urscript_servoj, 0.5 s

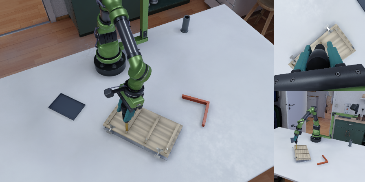R joints 7 19 2 95 -41 78 -114, 420 -101 191, 0 -29 -96, -100 -9 3, 39. Camera 854 -260 967, -53 26 -81, 45 90 0
servoj([0.1139, 0.3335, 0.0323, 1.6559, -0.7180, 1.3552, -1.9956])
rq_move(150)

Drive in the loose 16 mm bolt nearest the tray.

servoj([0.1146, 0.3370, 0.0327, 1.6688, -0.7124, 1.3323, -1.9810])
rq_move(255)
